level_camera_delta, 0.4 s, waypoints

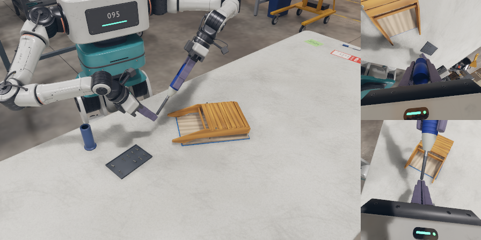R -108 689 864, 55 78 31, 50 -1 -86, 1. L -17 577 917, -53 78 -32, 10 -32 -94, 37. Base. Camera 809, 0 63 77, 100 0 0

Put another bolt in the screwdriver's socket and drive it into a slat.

R501498499500500499499 L500499500500501500490 B500500500
